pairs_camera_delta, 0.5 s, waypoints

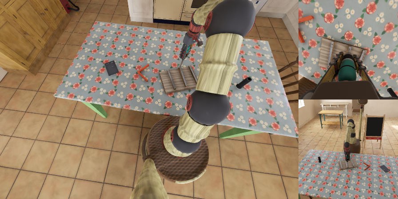R 271 -336 886, -1 41 91, 86 -46 22, 34. Base. Camera 1623, 0 -40 -92

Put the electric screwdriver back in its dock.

position x=-2 y=-11 z=-5 rotation rx=+0.1 ry=+0.0 rz=+0.0 grip=-34 | base forward=+0 left=+0 turn_left=+0.0
